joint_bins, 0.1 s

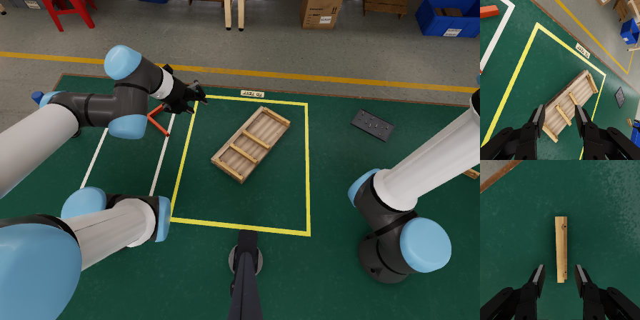R joints -58 10 126 136 90 63, 412 -724 59, 0 1 -100, -86 51 0, 46. L joints -2 -24 140 137 66 28, 419 202 211, 34 -39 -85, 34 -79 50, 46. Camera -96 7 845, 47 5 -88, 11 -99 0

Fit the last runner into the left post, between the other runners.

126 131 129 132 127 124 137 128 128 128 128 128 128 137
